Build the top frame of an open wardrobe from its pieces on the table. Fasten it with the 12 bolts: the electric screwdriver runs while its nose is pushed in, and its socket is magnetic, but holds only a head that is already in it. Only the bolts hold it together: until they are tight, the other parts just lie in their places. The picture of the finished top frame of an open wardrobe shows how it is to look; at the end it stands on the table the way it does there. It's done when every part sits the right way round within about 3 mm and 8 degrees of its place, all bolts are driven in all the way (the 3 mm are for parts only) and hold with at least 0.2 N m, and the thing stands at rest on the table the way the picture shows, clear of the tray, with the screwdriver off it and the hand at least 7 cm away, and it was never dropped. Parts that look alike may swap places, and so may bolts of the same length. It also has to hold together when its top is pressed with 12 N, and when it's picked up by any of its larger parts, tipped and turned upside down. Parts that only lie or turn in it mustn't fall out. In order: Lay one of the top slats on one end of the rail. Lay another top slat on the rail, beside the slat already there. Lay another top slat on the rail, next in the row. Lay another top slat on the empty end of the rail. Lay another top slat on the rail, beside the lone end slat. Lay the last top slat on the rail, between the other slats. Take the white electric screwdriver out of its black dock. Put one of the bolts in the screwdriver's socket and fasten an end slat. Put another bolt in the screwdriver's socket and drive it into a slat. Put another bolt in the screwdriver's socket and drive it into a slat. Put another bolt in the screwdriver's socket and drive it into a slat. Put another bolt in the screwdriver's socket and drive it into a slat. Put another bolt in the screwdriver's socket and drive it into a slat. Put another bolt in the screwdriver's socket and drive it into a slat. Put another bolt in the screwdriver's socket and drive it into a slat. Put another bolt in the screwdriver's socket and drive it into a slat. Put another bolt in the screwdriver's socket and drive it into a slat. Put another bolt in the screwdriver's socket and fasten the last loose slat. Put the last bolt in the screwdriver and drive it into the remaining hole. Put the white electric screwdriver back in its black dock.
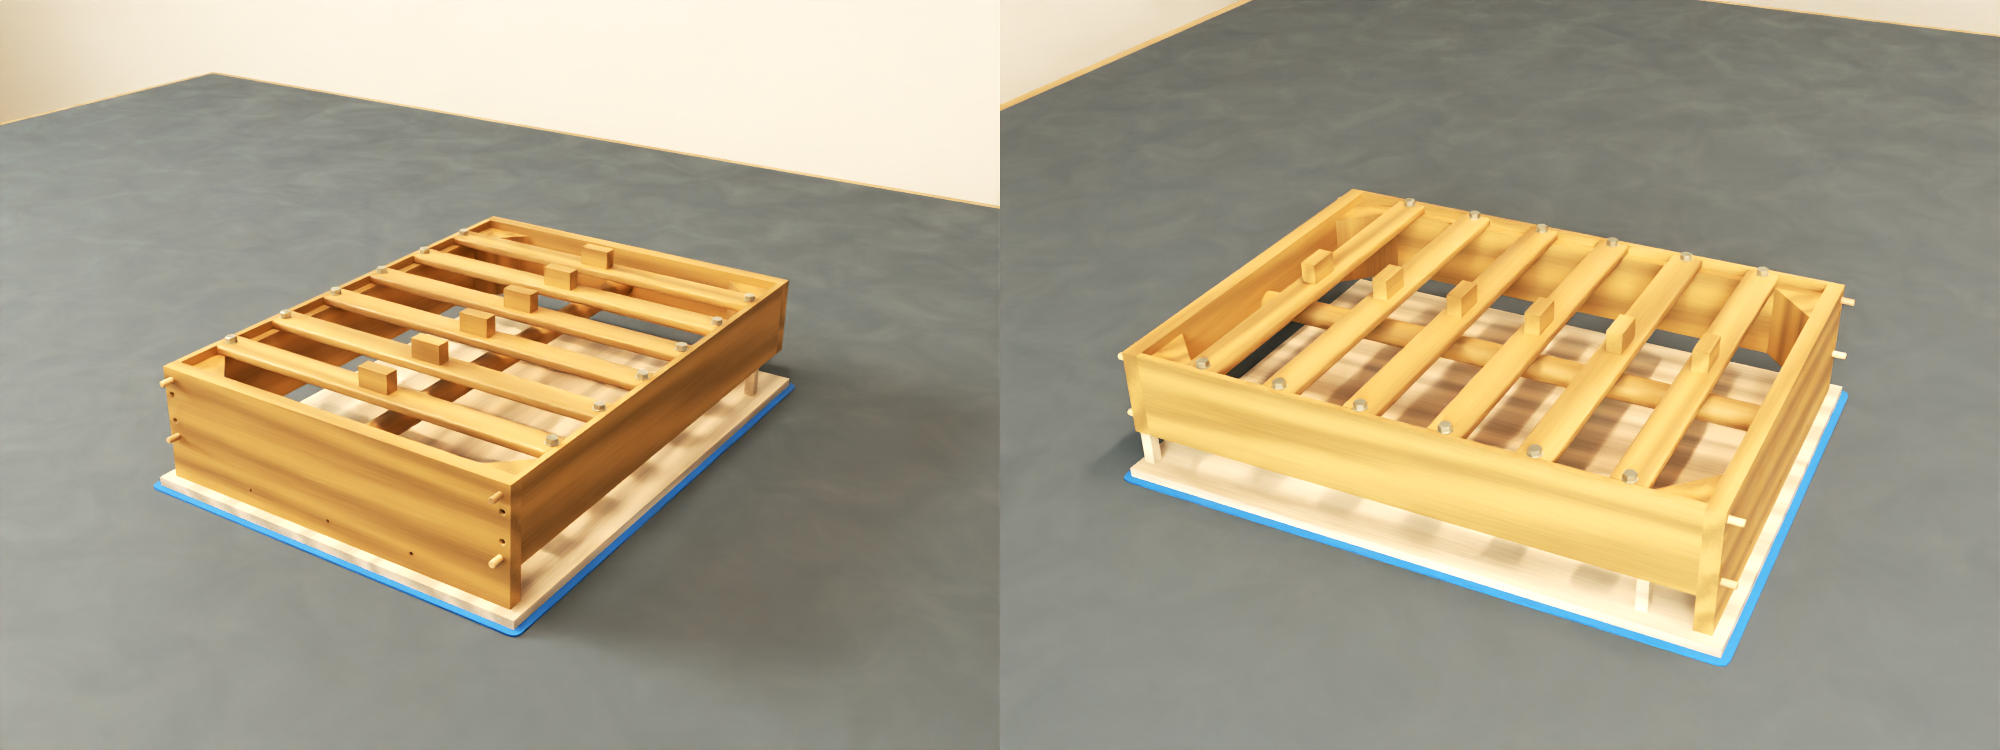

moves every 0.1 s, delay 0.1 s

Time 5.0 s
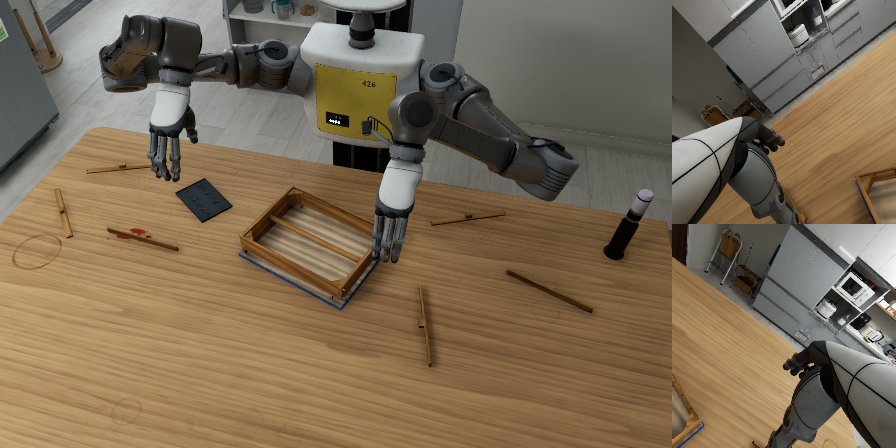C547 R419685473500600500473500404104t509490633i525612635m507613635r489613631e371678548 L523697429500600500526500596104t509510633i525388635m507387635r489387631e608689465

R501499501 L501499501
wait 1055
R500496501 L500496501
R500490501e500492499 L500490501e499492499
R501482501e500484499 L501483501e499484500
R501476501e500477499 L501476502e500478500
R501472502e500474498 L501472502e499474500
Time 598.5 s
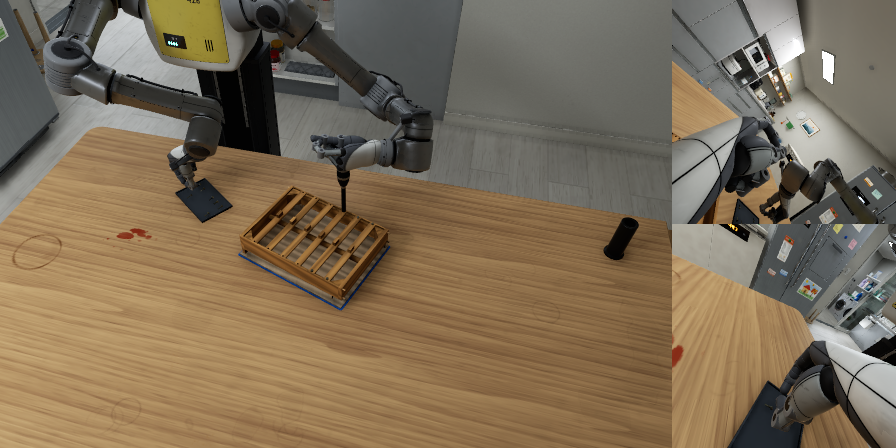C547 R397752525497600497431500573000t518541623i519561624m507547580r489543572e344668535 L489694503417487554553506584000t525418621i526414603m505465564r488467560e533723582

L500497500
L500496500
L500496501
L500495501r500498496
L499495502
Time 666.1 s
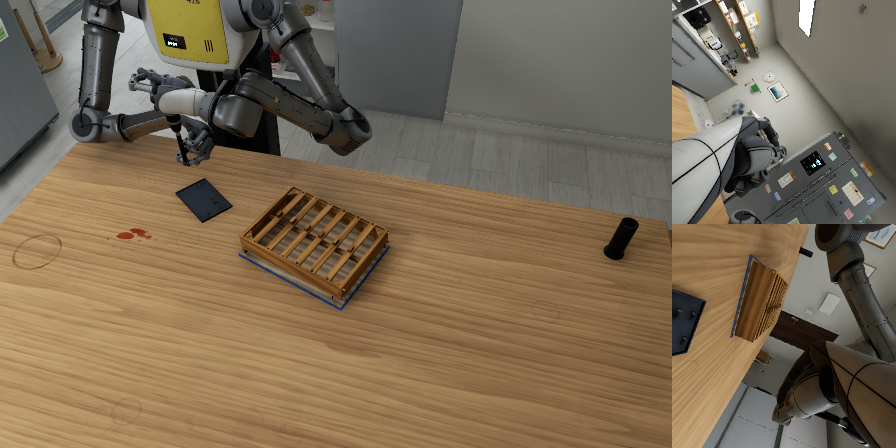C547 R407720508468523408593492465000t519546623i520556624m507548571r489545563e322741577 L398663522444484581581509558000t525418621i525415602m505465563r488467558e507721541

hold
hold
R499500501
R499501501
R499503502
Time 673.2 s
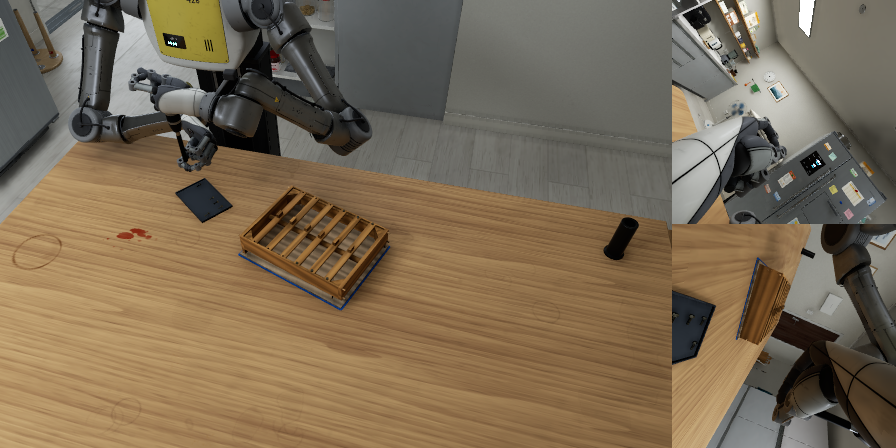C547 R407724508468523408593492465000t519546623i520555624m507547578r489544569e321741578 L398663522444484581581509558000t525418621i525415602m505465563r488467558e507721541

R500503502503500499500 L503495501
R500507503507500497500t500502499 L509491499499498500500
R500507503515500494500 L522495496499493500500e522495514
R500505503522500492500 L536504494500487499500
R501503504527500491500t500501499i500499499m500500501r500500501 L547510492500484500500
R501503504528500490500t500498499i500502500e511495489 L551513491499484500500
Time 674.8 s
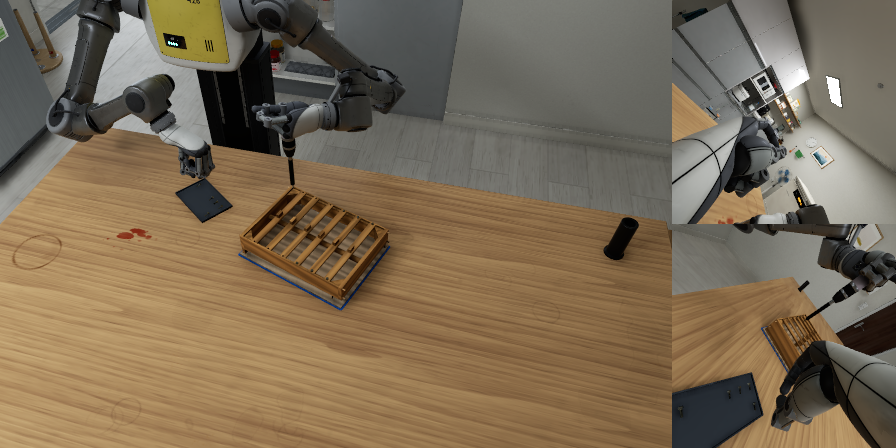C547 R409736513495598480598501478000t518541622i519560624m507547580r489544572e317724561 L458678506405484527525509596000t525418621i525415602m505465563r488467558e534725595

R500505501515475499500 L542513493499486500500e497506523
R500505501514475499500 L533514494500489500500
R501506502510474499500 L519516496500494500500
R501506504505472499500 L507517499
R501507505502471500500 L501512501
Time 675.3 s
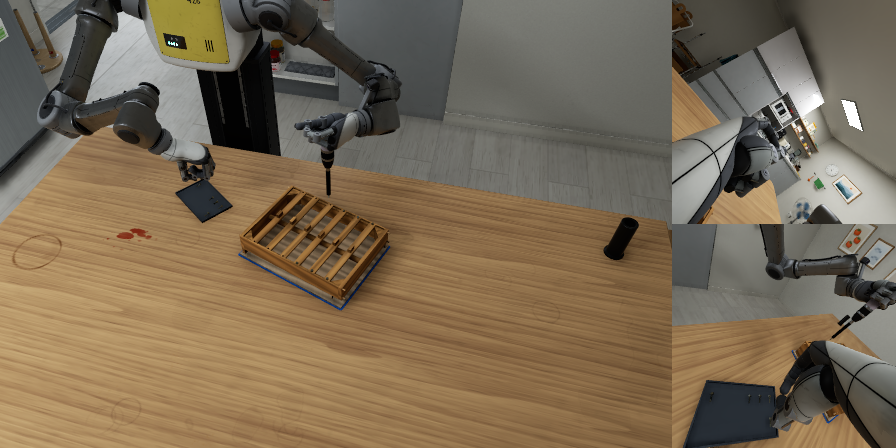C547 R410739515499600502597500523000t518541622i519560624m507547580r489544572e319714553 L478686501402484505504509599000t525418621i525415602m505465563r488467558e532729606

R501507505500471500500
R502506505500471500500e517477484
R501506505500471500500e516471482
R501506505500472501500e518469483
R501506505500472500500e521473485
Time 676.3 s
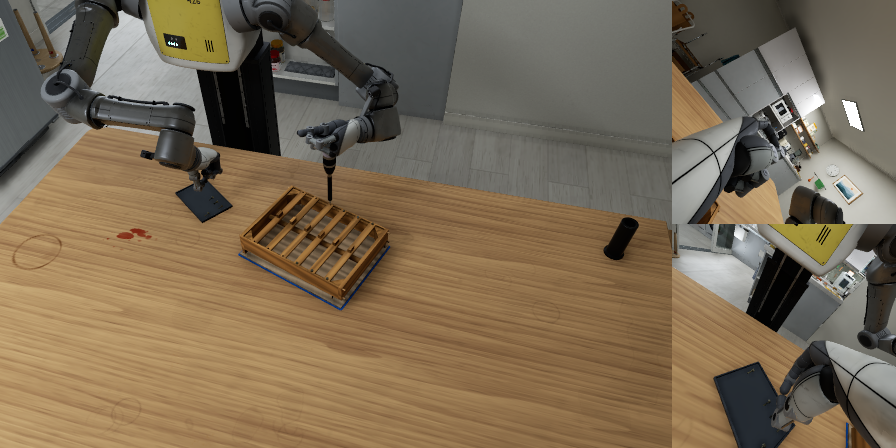C547 R412747519497600501529500596000t518541622i519560624m507547580r489544572e337690539 L478689501402483506504510599000t525418621i525415602m505465563r488467558e531731607

R501506506499471500500e529482496
R501505506499471501500e529481497
R501506506500472501500e528484498
R501506505500474500500e526483499
R500504504500477500500e521485500 L499498501
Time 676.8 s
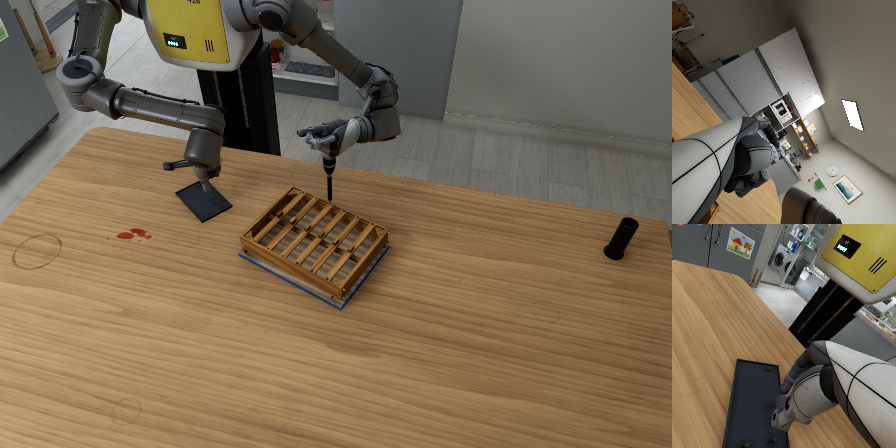C547 R413751521496600499478500598000t518541622i519560624m507547580r489544572e350680536 L478689501402483506504510599000t525418621i525415602m505465563r488467558e531731607

R499502503499485500500
R499501503
hold
hold
hold
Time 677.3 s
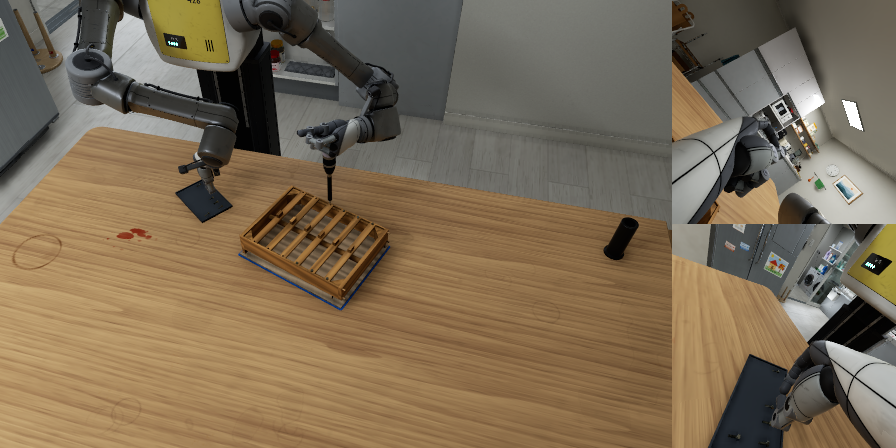C547 R413752522497600498457501590000t518541622i519560624m507547580r489544572e355676536 L478689501402483506504510599000t525418621i525415602m505465563r488467558e531730607

hold
hold
hold
hold
hold
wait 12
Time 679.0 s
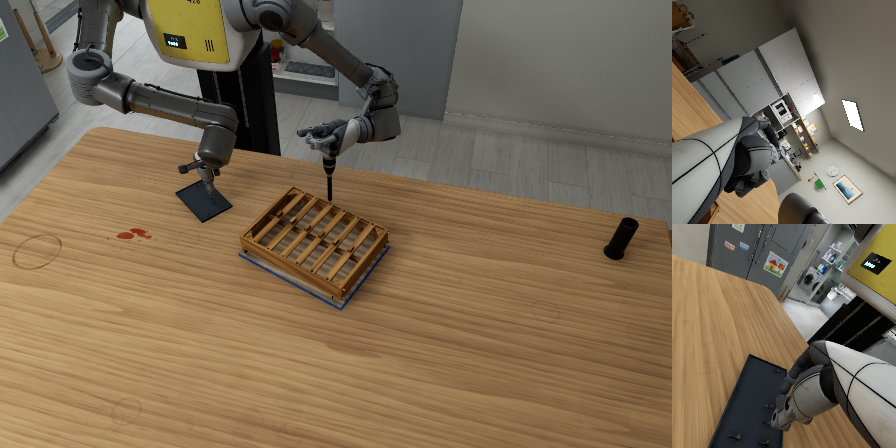C547 R413752522497600498457501590000t518541622i519560624m507547580r489544572e355676536 L478689501402483506504510599000t525418621i525415602m505465563r488467558e531730607

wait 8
L499499501
L500500500
hold
L499500501
L499500502
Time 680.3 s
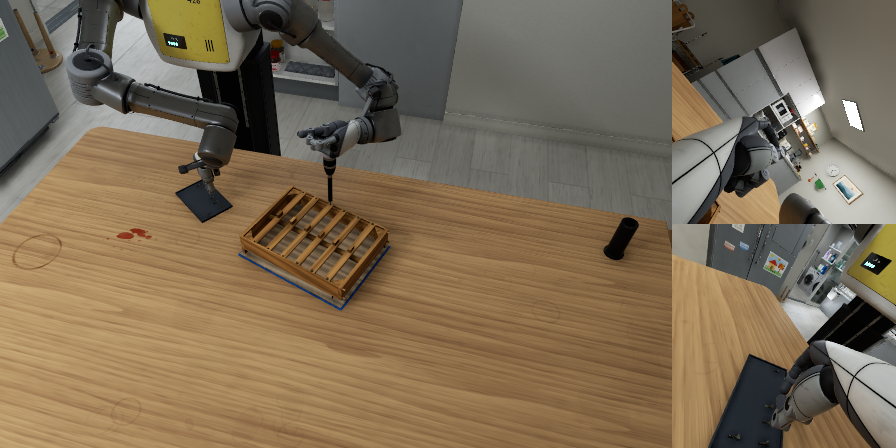C547 R413752522497600498457501590000t518541622i519560624m507547580r489544572e355676536 L478690500402483506504509599000t525418621i525415602m505465563r488467558e530731606

L499500502
hold
L499500501
L499500501
L499500501
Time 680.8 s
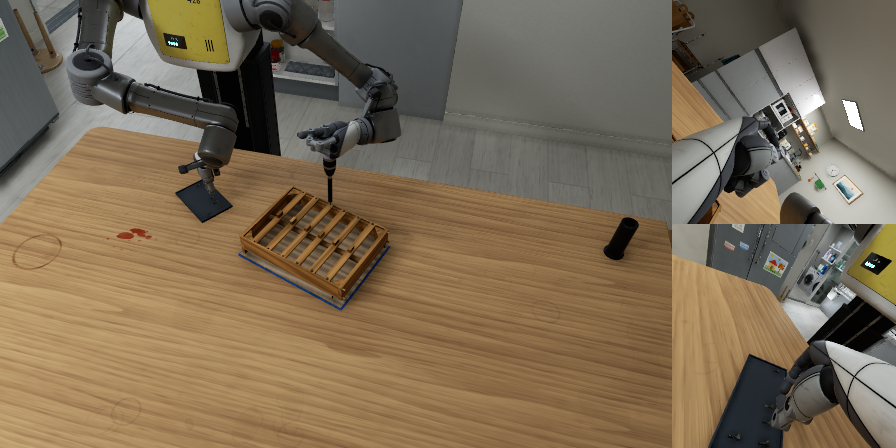C547 R413752522497600498457501590000t518541622i519560624m507547580r489544572e355676536 L478690500402483506504510599000t525418621i525415602m505465563r488467558e530731607

hold
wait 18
L499499502
L498499502
L498500502
hold
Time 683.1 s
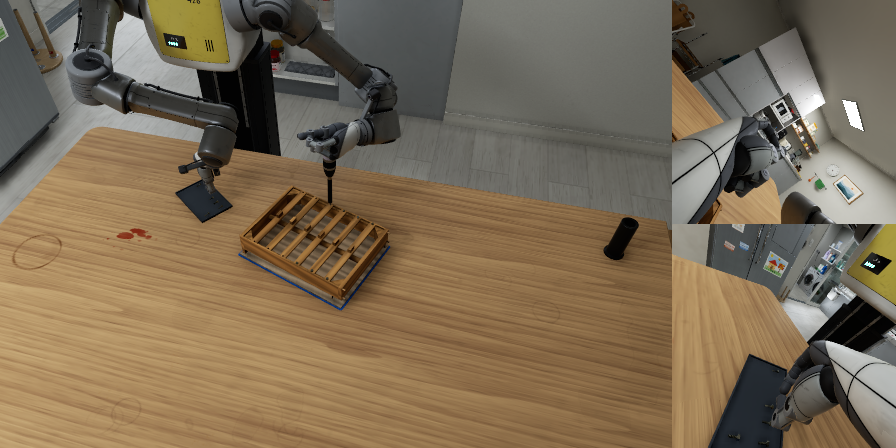C547 R413752522497600498457501590000t518541622i519560624m507547580r489544572e355676536 L478691500402483506504510599000t525418621i525415602m505465563r488467558e530731607

hold
hold
L499499501
L499500501
hold
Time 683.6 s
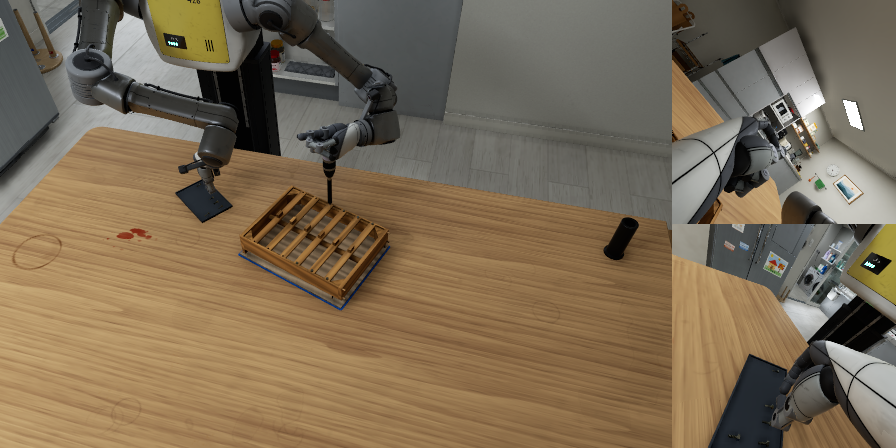C547 R413752522497600498457501590000t518541622i519560624m507547580r489544572e355676536 L478692500402483506504510599000t525418621i525415602m505465563r488467558e529732607

L499500502
hold
hold
L498499501
hold
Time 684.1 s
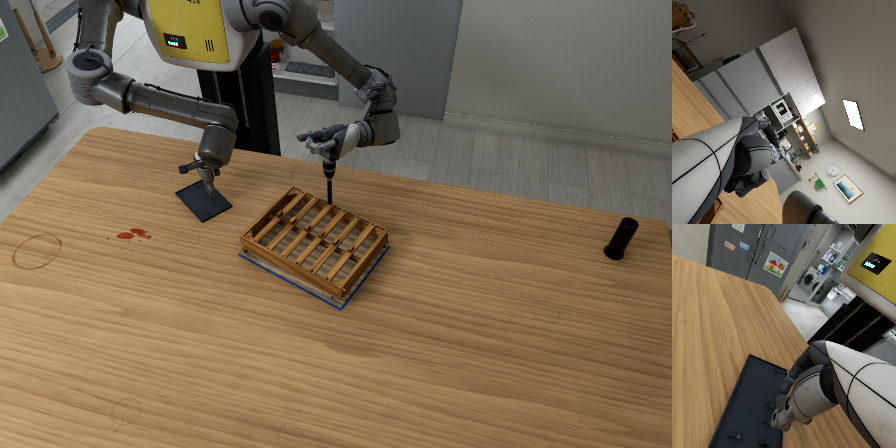C547 R413752522497600498457501590000t518541622i519560624m507547580r489544572e355676536 L478692500402483506504510599000t525418621i525415602m505465563r488467558e529732607

hold
hold
hold
hold
hold
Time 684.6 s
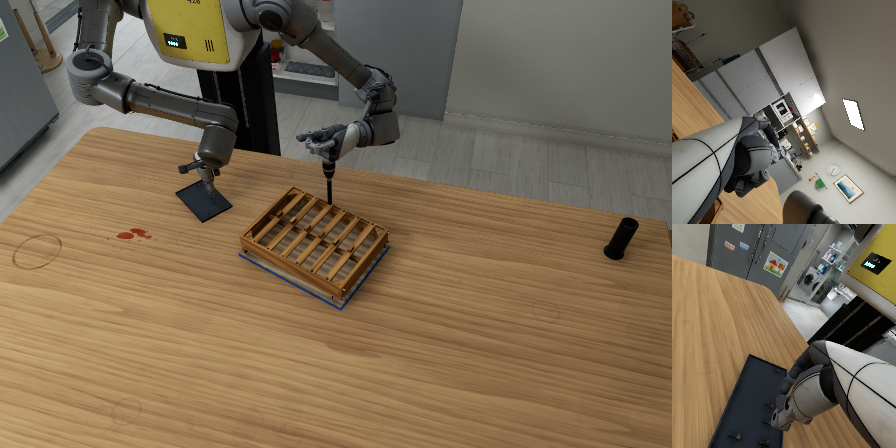C547 R413752522497600498457501590000t518541622i519560624m507547580r489544572e355676536 L478692500402484506504510599000t525418621i525415602m505465563r488467558e529732607

hold
hold
hold
hold
hold
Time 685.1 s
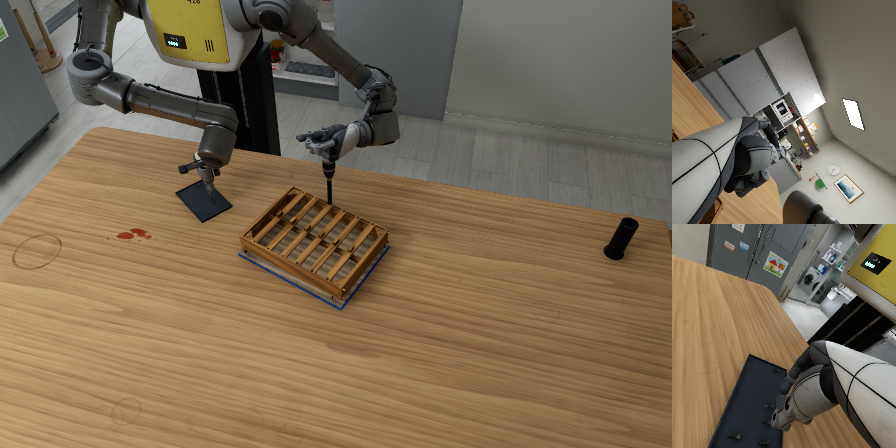C547 R413752522497600498457501590000t518541622i519560624m507547580r489544572e355676536 L478692500401484506504510599000t525418621i525415602m505465563r488467558e529732607

hold
hold
hold
hold
hold
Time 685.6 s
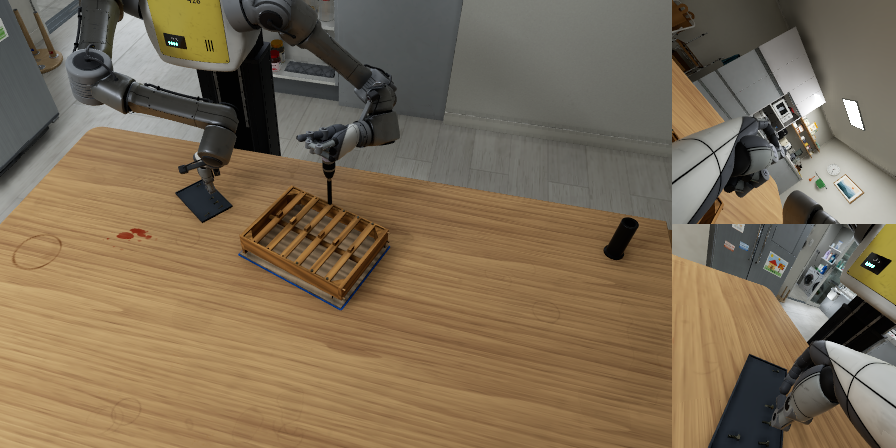C547 R413752522497600498457501590000t518541622i519560624m507547580r489544572e355676536 L478692500401484506504510599000t525418621i525415602m505465563r488467558e529732607

hold
hold
hold
hold
L499499501
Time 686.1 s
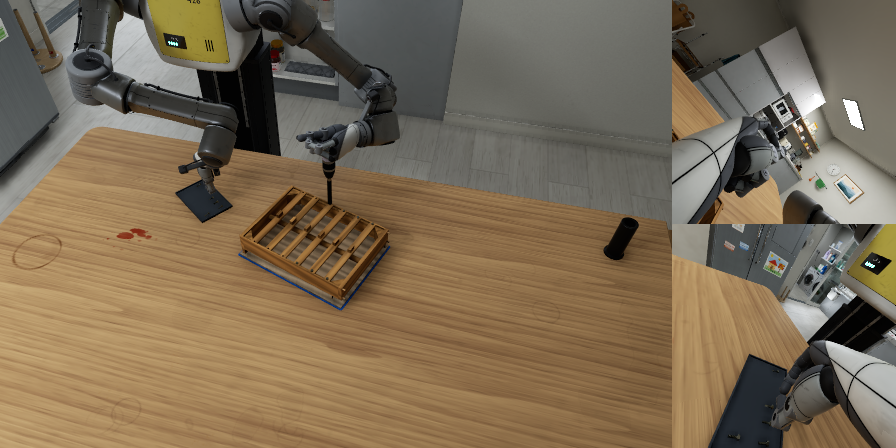C547 R413752522497600498457501590000t518541622i519560624m507547580r489544572e355676536 L478692500401484506504510599000t525418621i525415602m505465563r488467558e529732607

L498500502
L498501502
L498502501
hold
L499502501
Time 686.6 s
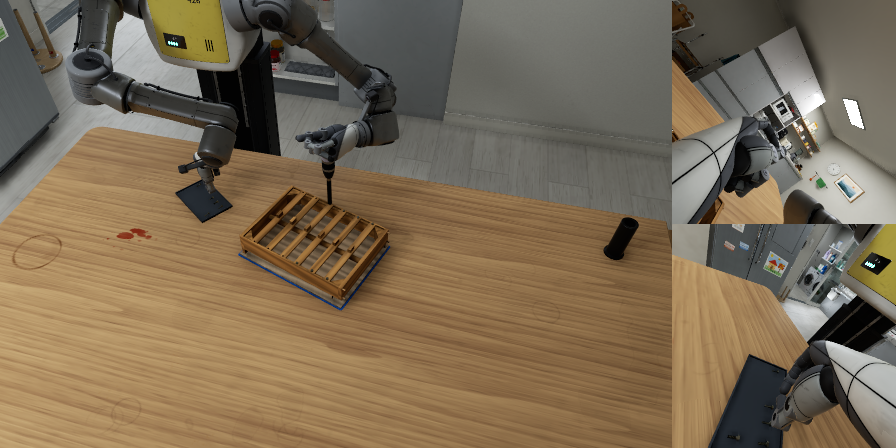C547 R413752522497600498457501590000t518541622i519560624m507547580r489544572e355676536 L477693500401484506504510599000t525418621i525415602m505465563r488467558e529732607

L499503501
L499503501
hold
L500502501
hold
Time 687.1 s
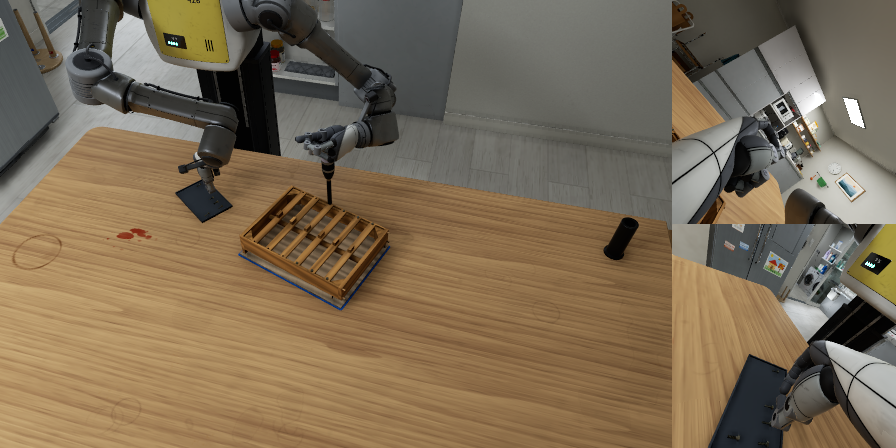C547 R413752522497600498457501590000t518541622i519560624m507547580r489544572e355676536 L477693500401485506504510599000t525418621i525415602m505465563r488467558e529732607

L500502501
hold
hold
hold
L500502501
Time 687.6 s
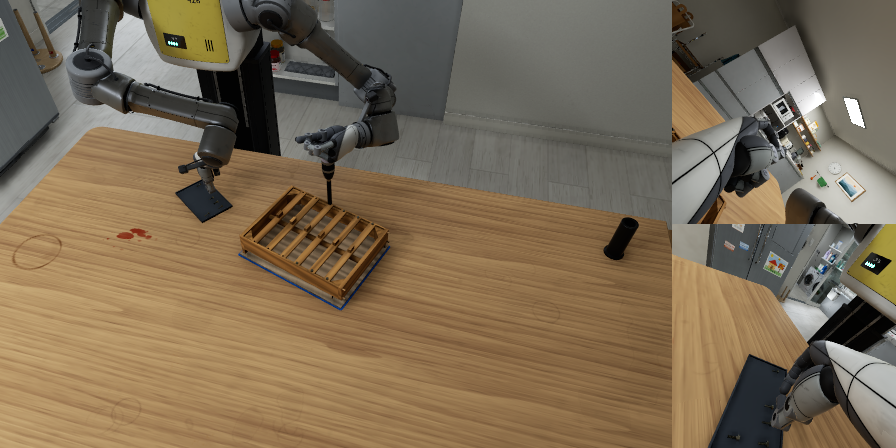C547 R413752522497600498457501590000t518541622i519560624m507547580r489544572e355676536 L477694500401485506504510599000t525418621i525415602m505465563r488467558e529732607

hold
L500502502
hold
hold
hold
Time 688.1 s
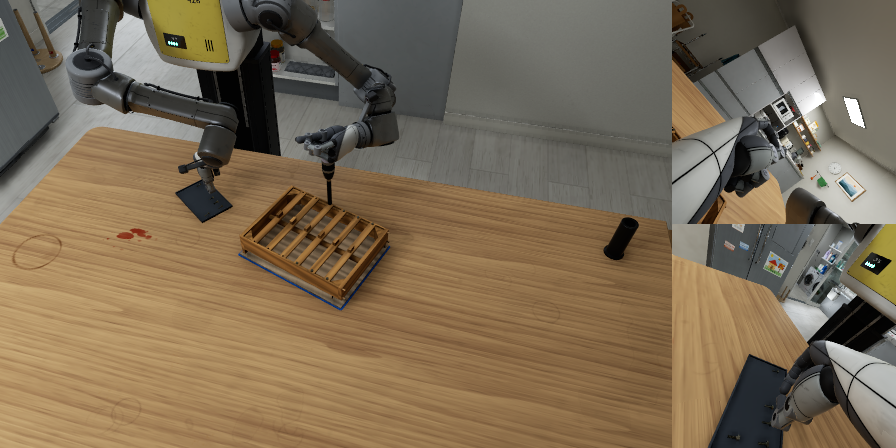C547 R413752522497600498457501590000t518541622i519560624m507547580r489544572e355676536 L477694501401485506504510599000t525418621i525415602m505465563r488467558e529732607

L501502501
hold
hold
hold
L500502502
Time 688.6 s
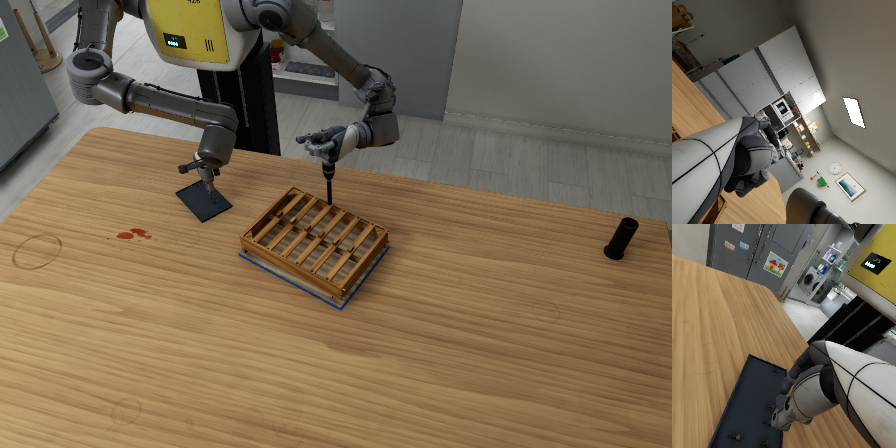C547 R413752522497600498457501590000t518541622i519560624m507547580r489544572e355676536 L477694501401485506504510599000t525418621i525415602m505465563r488467558e529732607

hold
hold
L500502501
hold
hold
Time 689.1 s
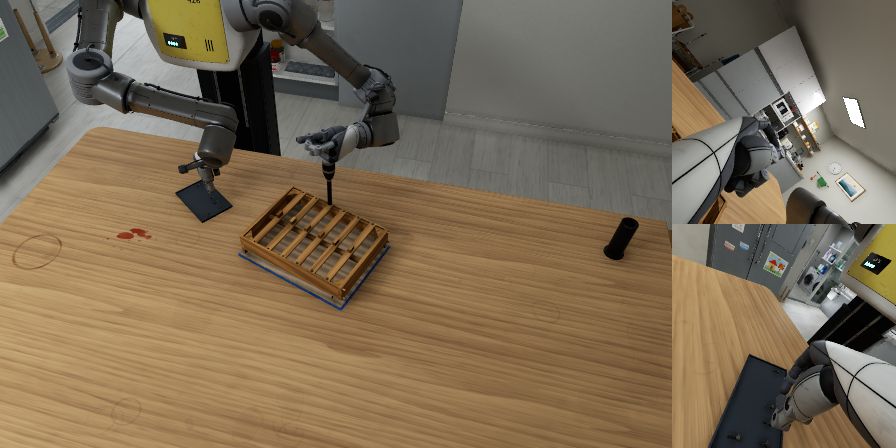C547 R413752522497600498457501590000t518541622i519560624m507547580r489544572e355676536 L478694501401485506504510599000t525418621i525415602m505465563r488467558e529732607

hold
hold
L501502502
hold
L500502501
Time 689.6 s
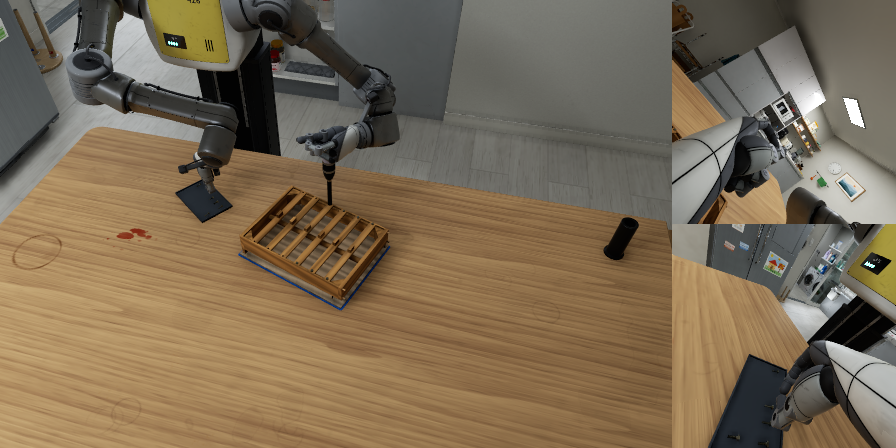C547 R413752522497600498457501590000t518541622i519560624m507547580r489544572e355676536 L478694501401485506504510599000t525418621i525415602m505465563r488467558e529732607

hold
hold
hold
hold
hold
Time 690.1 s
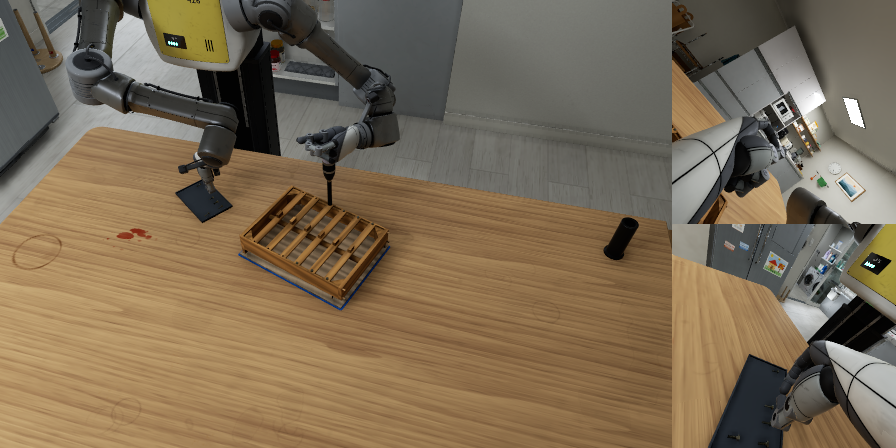C547 R413752522497600498457501590000t518541622i519560624m507547580r489544572e355676536 L478694501401485506504510599000t525418621i525415602m505465563r488467558e529733607

hold
hold
hold
hold
L500502502m500496496r499498496
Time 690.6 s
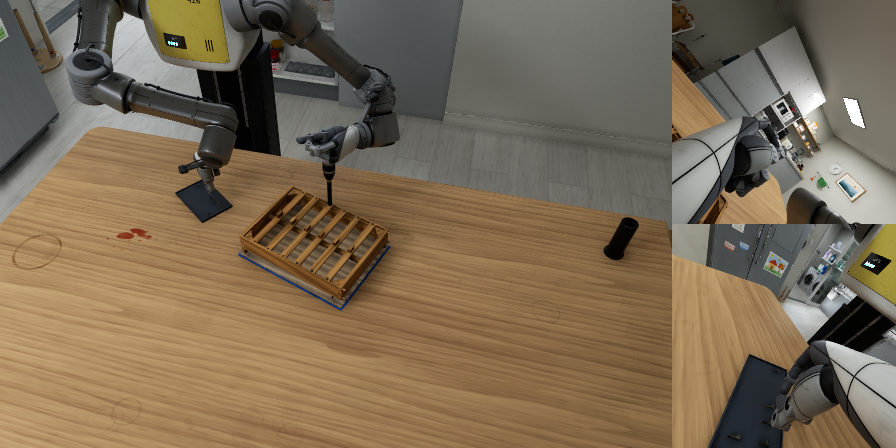C547 R413752522497600498457501590000t518541622i519560624m507547580r489544572e355676536 L478694501401485505504510599000t525418621i525415602m505465564r488467559e529733607

hold
hold
hold
hold
hold
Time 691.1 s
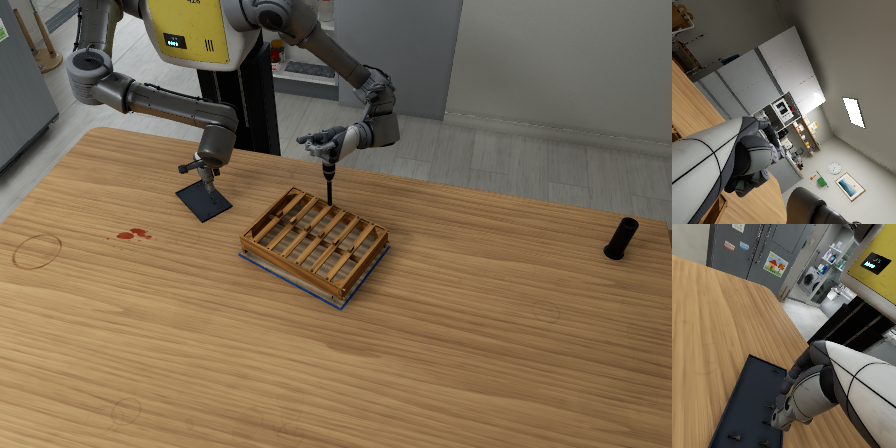C547 R413752522497600498457501590000t518541622i519560624m507547580r489544572e355676536 L478694501401485506504510599000t525418621i525415602m505465563r488467559e528733607

hold
hold
hold
hold
hold
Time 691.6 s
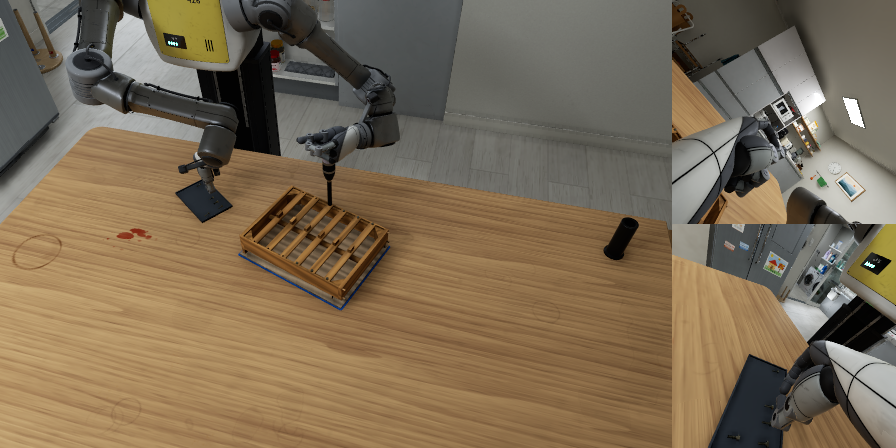C547 R413752522497600498457501590000t518541622i519560624m507547580r489544572e355676536 L478694501401485506504510599000t525418621i525415602m505465563r488467559e528733607

hold
hold
hold
hold
hold
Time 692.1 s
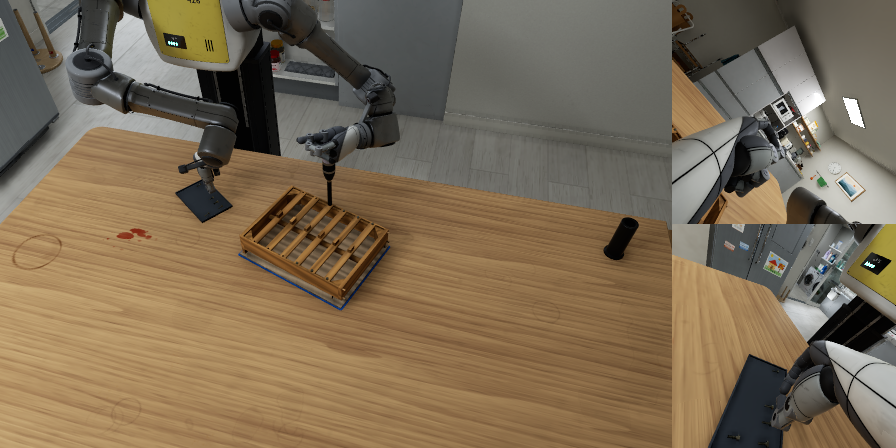C547 R413752522497600498457501590000t518541622i519560624m507547580r489544572e355676536 L478694501401485506504510599000t525418621i525415602m505465563r488467559e528733607

hold
L500500501
L500498500
L501497500
L501497501
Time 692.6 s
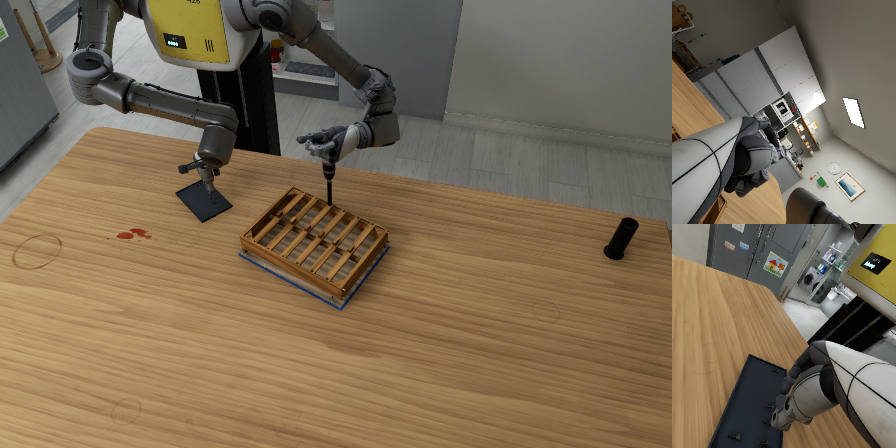C547 R413752522497600498457501590000t518541622i519560624m507547580r489544572e355676536 L478694501401485506504510599000t525418621i525415602m505465563r488467559e529732607

L501497502
L500496502
hold
L499495502500499500500
L499494502
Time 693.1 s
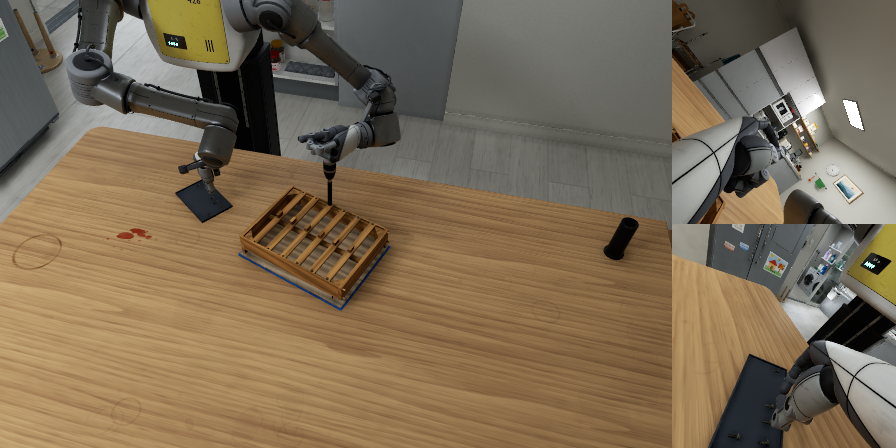C547 R413752522497600498457501590000t518541622i519560624m507547580r489544572e355676536 L479693501402483506504510599000t525418621i525415602m505465563r487467558e529733607

L499493502
hold
hold
hold
hold
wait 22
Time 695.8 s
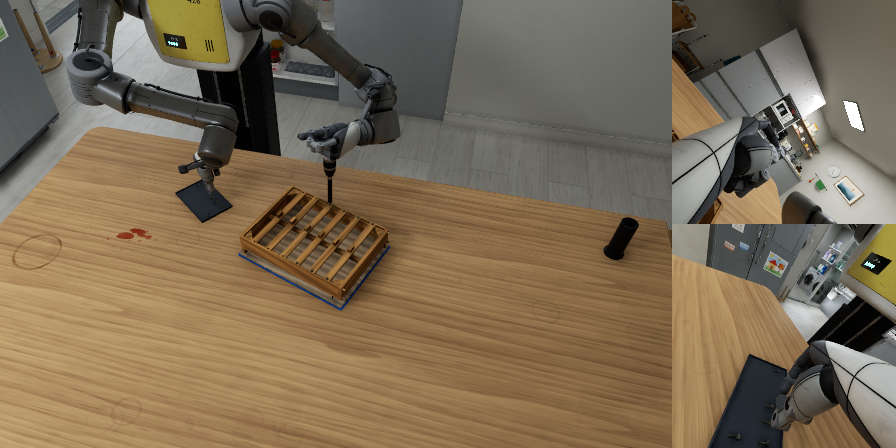C547 R413752522497600498457501590000t518541622i519560624m507547580r489544572e355676536 L478692501402483505503509600000t525418621i525415602m505465563r487467558e529732607

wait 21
R499500501
R498505501
R498512501
R497517501
R497519501 L499498501
R498516502500500500500e506509502
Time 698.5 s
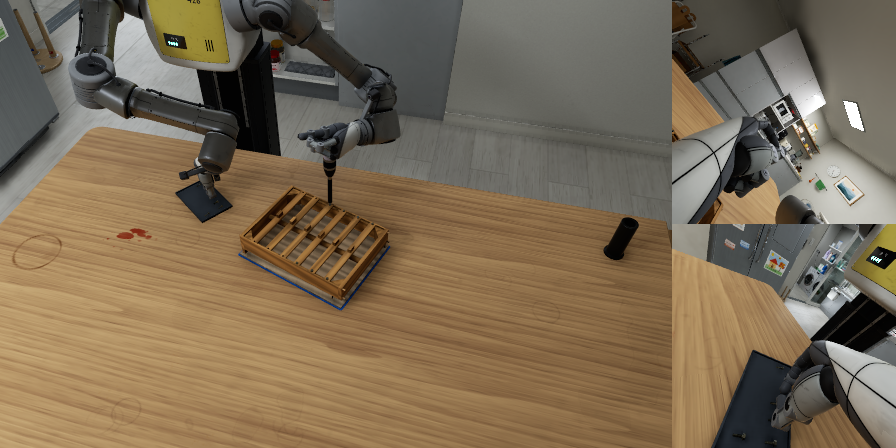C547 R412758522497600498457500590000t518541622i519560624m507547580r489544572e355679537 L479692501402483505503509600000t525418621i525415602m505465563r487467558e529732607

R498512502 Le503497498
R499508501
R499507501
R499505501
hold
